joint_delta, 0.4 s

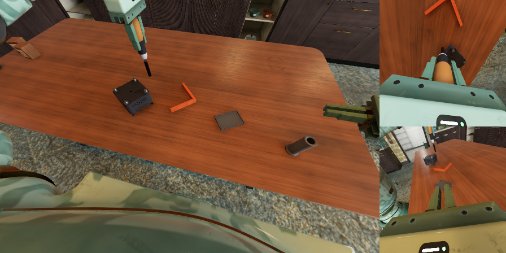R joints 42 80 -38 97 -44 75 -112, 486 -315 194, 22 94 -27, 97 -22 1, 10. L joints 115 45 -86 83 144 -129 -5, 575 285 256, 0 -1 -100, -100 0 0, 34. Torso joints 225. Base. Head 14 60. Camera 181 17 481, 48 12 -87, 24 -97 0

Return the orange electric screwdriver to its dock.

R498501500501503500498500 L501501500501501499501466 B501401500
